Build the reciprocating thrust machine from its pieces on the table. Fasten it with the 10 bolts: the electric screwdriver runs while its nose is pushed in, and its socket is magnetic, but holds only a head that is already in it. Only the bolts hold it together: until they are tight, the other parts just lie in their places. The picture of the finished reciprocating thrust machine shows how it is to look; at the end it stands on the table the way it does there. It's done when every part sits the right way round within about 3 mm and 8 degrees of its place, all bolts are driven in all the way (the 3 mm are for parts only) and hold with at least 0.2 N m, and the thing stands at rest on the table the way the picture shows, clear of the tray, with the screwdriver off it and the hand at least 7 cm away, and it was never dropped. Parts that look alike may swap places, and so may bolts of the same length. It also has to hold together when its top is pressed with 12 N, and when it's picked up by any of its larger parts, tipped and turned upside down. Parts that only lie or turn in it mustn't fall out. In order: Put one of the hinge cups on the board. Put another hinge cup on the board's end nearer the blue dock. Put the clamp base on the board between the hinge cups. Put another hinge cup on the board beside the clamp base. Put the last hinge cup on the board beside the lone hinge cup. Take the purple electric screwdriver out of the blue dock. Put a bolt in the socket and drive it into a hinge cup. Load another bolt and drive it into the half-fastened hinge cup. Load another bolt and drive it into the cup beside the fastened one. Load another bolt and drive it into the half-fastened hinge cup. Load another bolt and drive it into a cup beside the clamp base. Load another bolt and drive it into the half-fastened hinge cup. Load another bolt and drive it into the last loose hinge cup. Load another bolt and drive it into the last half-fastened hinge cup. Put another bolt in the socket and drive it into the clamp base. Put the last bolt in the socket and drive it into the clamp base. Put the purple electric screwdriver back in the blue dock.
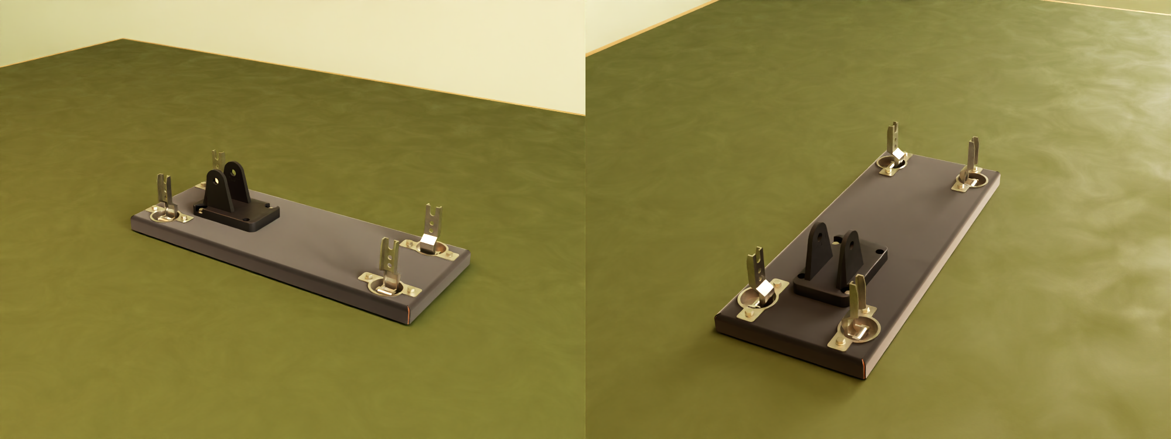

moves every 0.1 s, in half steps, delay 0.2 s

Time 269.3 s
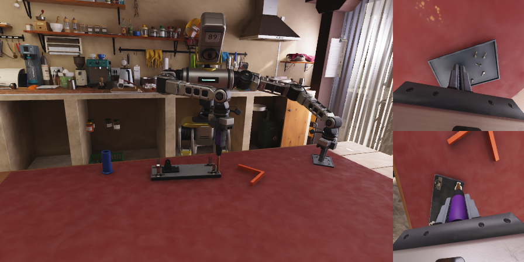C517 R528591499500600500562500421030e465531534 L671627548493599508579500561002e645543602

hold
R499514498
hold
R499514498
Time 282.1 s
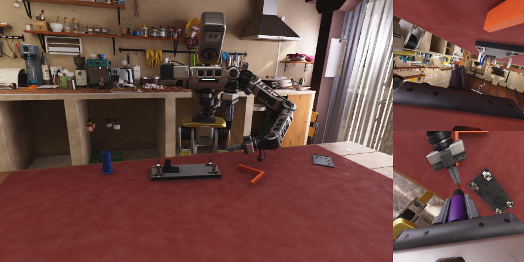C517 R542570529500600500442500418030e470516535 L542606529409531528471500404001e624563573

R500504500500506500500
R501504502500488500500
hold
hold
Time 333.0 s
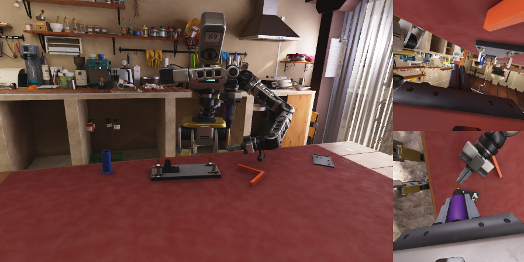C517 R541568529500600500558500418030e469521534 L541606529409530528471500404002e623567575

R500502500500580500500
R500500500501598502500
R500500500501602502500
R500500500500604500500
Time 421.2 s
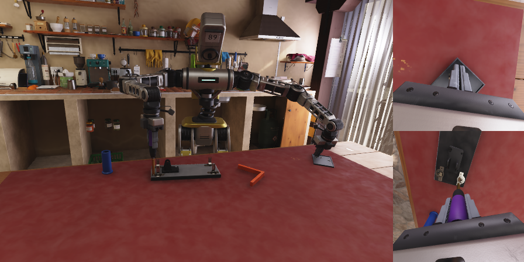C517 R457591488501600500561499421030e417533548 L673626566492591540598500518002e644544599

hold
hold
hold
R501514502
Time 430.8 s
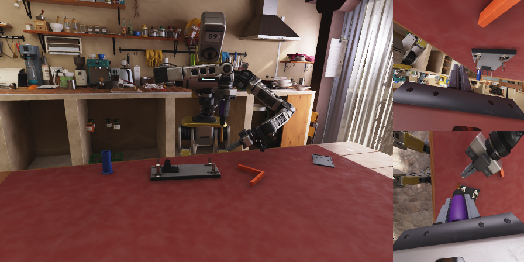C517 R535565531500600500562500421030e464520534 L542606529423558524471500404002e624566575

hold
hold
hold
hold
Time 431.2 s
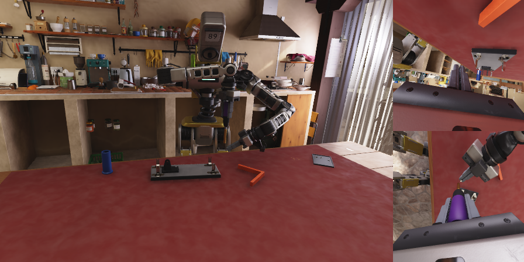C517 R538567530500600500562500421030e467521534 L542606529423559524471500404002e624566575

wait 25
R507500496
R517504493
R517508493
R511508496
R505506497
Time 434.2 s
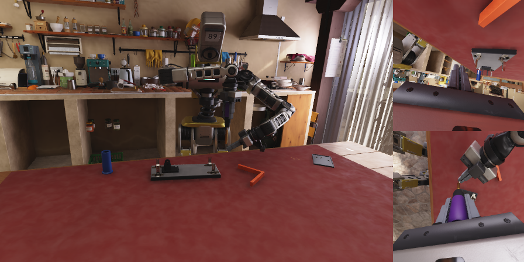C517 R540568529500600500562500421030e469521534 L542606529423559524471500404002e624566575

R502506499500502500500
R500506500500532500500
R500504500500572500500 L500498500
R501502502500596500500
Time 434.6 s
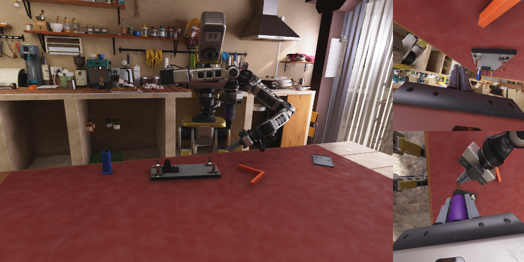C517 R541569529500600500559500419030e470522534 L542607529423559524471501404002e624566575

R501502502500604500500
R500502500499604498500
R500502500499604498500
R500502500500604500500
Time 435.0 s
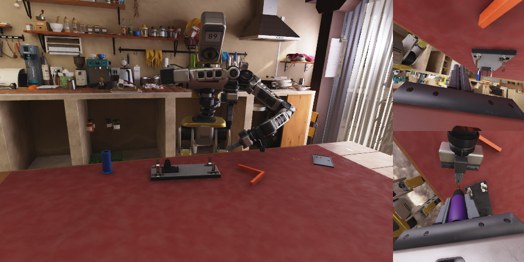C517 R541569529500600500491500400030e470521534 L542607529423559524471501404001e624566575

R500502500500602500500
R500502500500566500500
R500502500500514500500
R500502500500490500500
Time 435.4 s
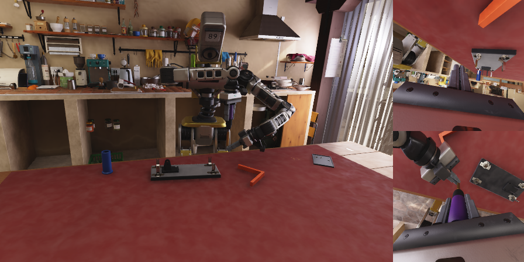C517 R541569529500600500424500434030e470520534 L542606529423559524471500404002e624566575

hold
hold
hold
hold
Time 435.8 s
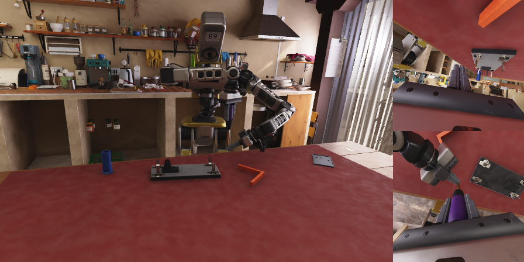C517 R541569529500600501427500431030e470520534 L542606529423559524471500404000e624566575

hold
L500502500500500500509
L508498498
L520492495
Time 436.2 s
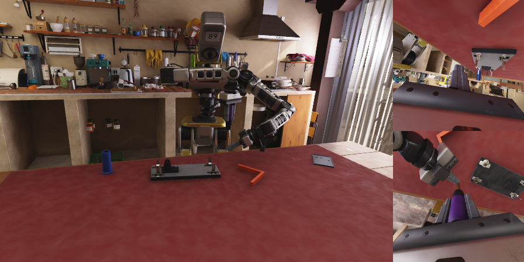C517 R541570529500600501427500431030e470520534 L542606529423559524470500404005e624566575

L525490492
L525490492
L519492496
hold
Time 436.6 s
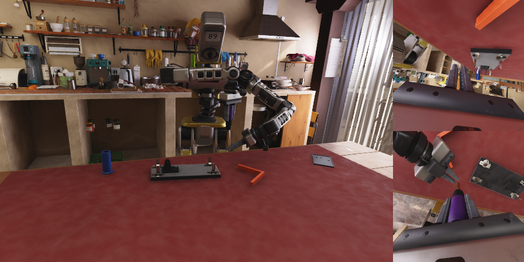C517 R541570529500600500427500431030e470520534 L546605527423559524470500404008e625565576

hold
hold
hold
hold
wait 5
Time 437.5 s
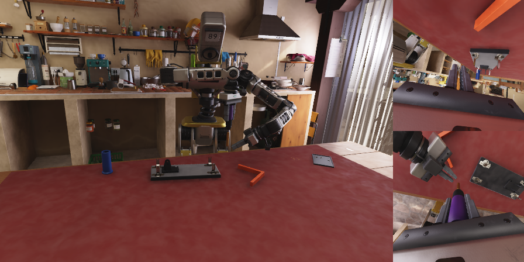C517 R541570529500600500427500431030e470520534 L548604527423559524470500404008e626564576

hold
hold
hold
hold
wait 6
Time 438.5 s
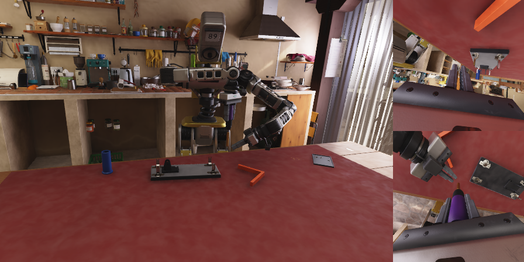C517 R541570529500600500427500431030e470520534 L548604527423559524470500404008e626564576

hold
hold
hold
hold
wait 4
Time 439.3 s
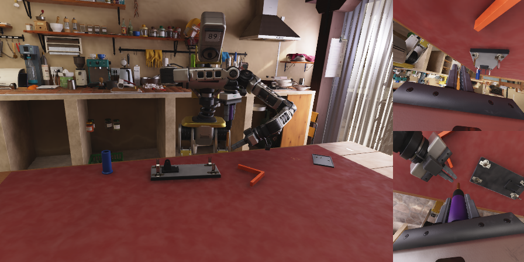C517 R541570529500600500427500431030e470520534 L548604527423559524470500404008e626564576

hold
R495492499500496500500 L514500504497500499500
R485482497500492500500 L532502507495502496500
R463484492500478500500 L557506511492504491500
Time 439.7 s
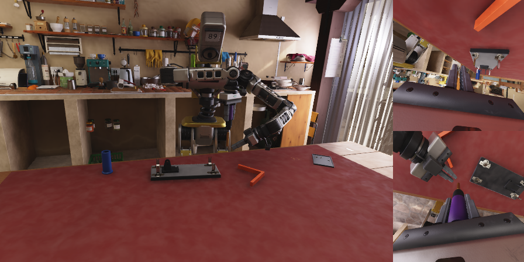C517 R541570529500600500428500431030e470520534 L548604527423559524470500405008e626564576

R434498483500464500500 L581508513489504485500
R414508476500454500500 L596506513487506482500
R404510475500448500500 L598506517489508481500
R403508476501446502500 L602506519489508481500
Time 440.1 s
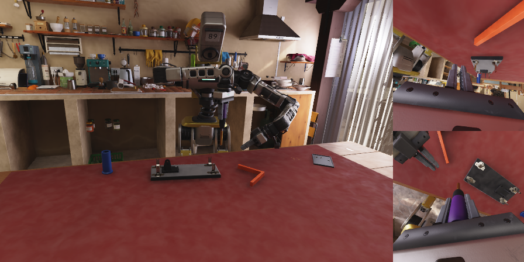C517 R531568526500600500443500418030e461520534 L562605530428566522468496405008e632560581

R403506476501448502500 L603506521487508482500
R402506474500448500500 L604506520487508482500
R401506472500446500500 L606506519489508481500
R403502473498446501500 L608506518489508481500
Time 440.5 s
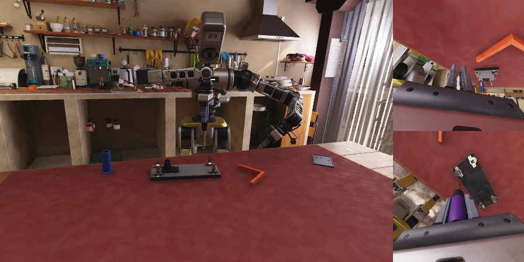C517 R509570521500600500480500402030e442523536 L585606534440578518462492408008e639553590

R404500475498446501500 L608510518489508481500
R404502475501448502500 L607510521491508480500
R405504472501448502500 L607506521491508480500
R406506474500446500500 L609506520491508480500
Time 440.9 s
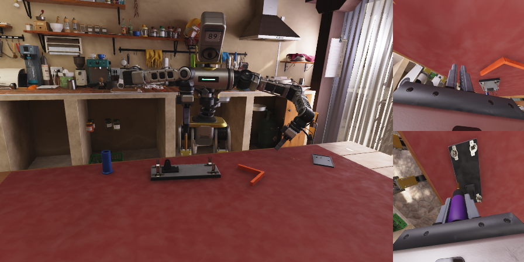C517 R488571515500600499520499402030e424525544 L608608538452587514455490411008e644545599

R409506475500446500500 L608506518491510480500
R429522481500460500500 L607508516491510480500
R458544488500476500500 L607510516491508480500
R483552494501488502500 L605510517491508480500
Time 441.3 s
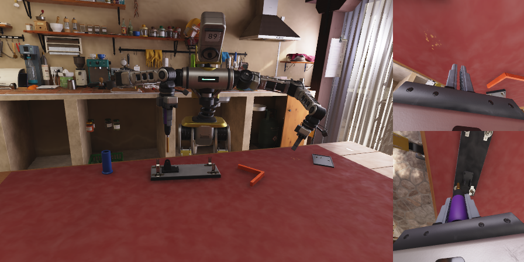C517 R468573509501600500555499417030e412527552 L632609542466594510448491415008e646539605

R495544499 L608506518490510478500
R500534500 L608506518492510479500
R500530500e498504501 L609506520492510479500
R502520499 L603508518492510479500e501494502
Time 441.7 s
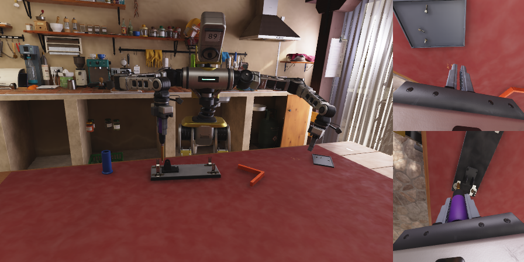C517 R464584508500600500562500421030e409532555 L658611546483598505440494420008e647535609

R500506500e500500500 L598508517493508481500
L574516512495506484500e499504491
R500500500500500500500e498506501 L549534508498504489500
L527536503e496514486
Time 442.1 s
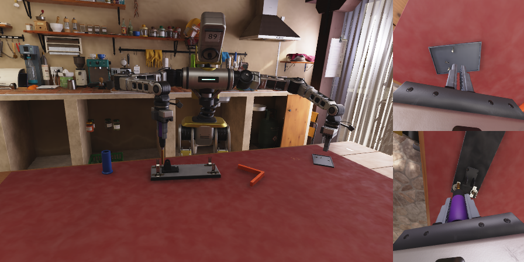C517 R464587508500600500562500421030e409531555 L677613549496600501435498424008e647535609

Re500504500 L508540502499502498500
L502522499
hold
R500496500
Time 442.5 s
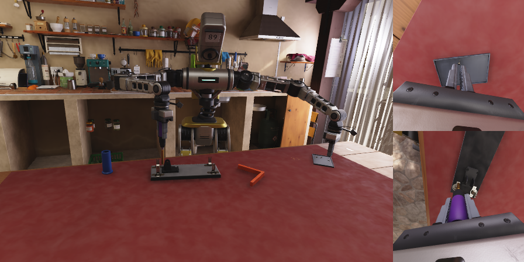C517 R464587508500600500562500421030e409531555 L682621550499600500433499426008e646538607

hold
hold
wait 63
L502502499497496495500
R497498499 L505504497494488485500
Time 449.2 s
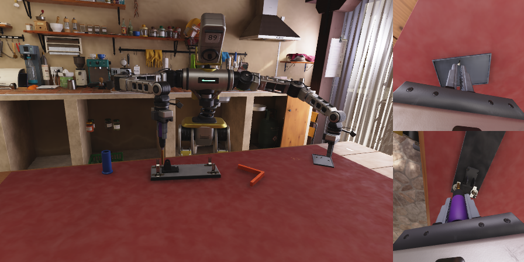C517 R464587508500600500562500421030e409532555 L682621550499600500433499425008e646539607

L509506495489482477500
R497500499 L510508494484478472500
R500502500 L510508494480478470500
R500504500 L509508492478478471500
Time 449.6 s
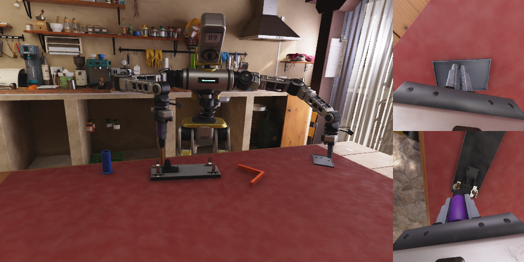C517 R464587508500600500562500421030e409532555 L683622549513599494441503419008e647537609

R500504500 L506508494480480474500
R500506500 L504510495485486483500
R500504500 L503512498490492492500
R500502500 L502512499
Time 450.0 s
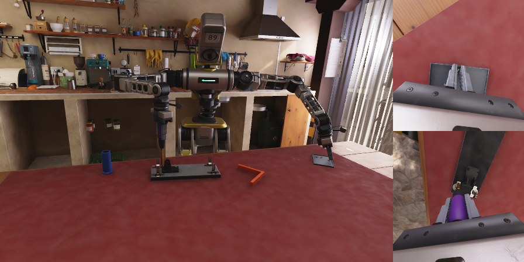C517 R464588508500600500562500421030e409532555 L685624548534593484455501411008e647533613

L500510500
L500506500
hold
hold
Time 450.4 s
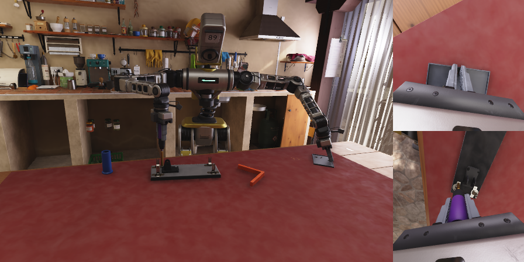C517 R464589508500600500562500421030e409533555 L685626548536591482457500410008e647533613

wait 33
L500504500500500500492
R502500499
R502502499
R502506499
R501506502
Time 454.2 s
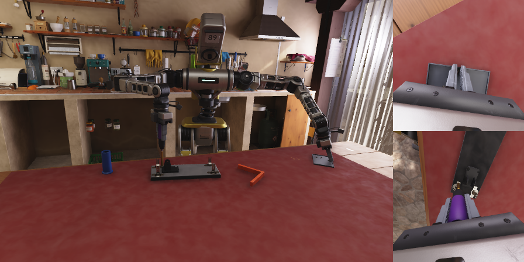C517 R464589508500600500562500421030e409533555 L685626548537591482457500410008e647534613

R501510502
R500512500
R500514500
R500514500
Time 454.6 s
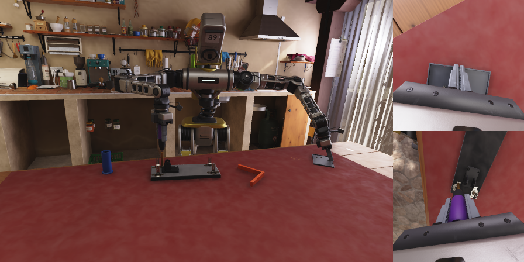C517 R464590508500600500562500421030e409533555 L686626548537591482457500410002e647533613

R500514500
hold
hold
hold
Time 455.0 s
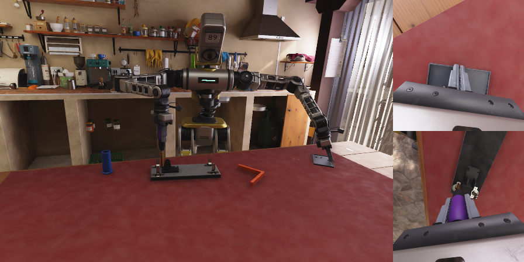C517 R464591508500600500562500421030e409533555 L686626548537591482457500410002e647533613

R498514501
hold
hold
hold
